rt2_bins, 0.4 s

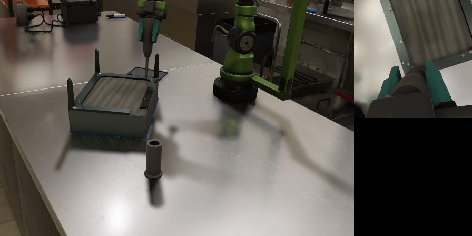R 338 -90 231, 32 31 -90, 70 -71 0, 37. Camera 977 1098 604, -49 -75 -44, -85 52 5

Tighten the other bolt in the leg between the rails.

0 128 129 141 128 128 128 184
